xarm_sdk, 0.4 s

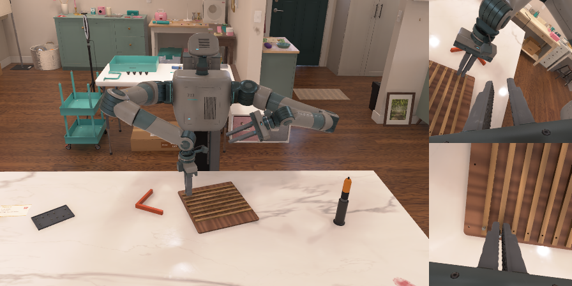R 544 -64 804, -2 2 -100, 95 32 -1, 6. L 448 121 1028, -1 -91 -42, -70 -29 65, 24. Base. Camera 1974 -41 1775, -89 5 -45, 5 100 3
right.set_servo_cartesian([543.6, -63.8, 803.5, -179.6, -1.6, 108.5])
right.set_gripper_position(40)
left.set_servo_cartesian([448.5, 121.4, 1028.0, 122.7, -39.3, -22.8])
left.set_gripper_position(162)
base.move(0.0, 0.0, 0.0)

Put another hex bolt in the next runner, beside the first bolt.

right.set_servo_cartesian([542.6, -64.8, 798.7, -179.6, -1.6, 108.5])
right.set_gripper_position(0)
left.set_servo_cartesian([448.5, 121.5, 1027.9, 122.7, -39.4, -22.8])
base.move(0.0, -0.1, 0.0)
